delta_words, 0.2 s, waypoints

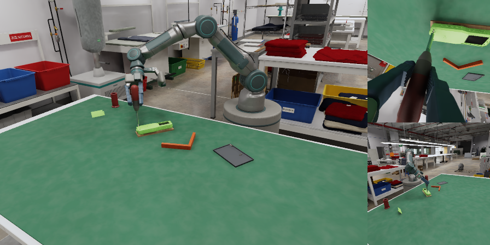R -218 424 1127, 10 70 -71, 99 1 16, 32. Base. Camera 588, -1 43 90, 100 2 0

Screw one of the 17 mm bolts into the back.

R down 2 tipaway 0 close 12
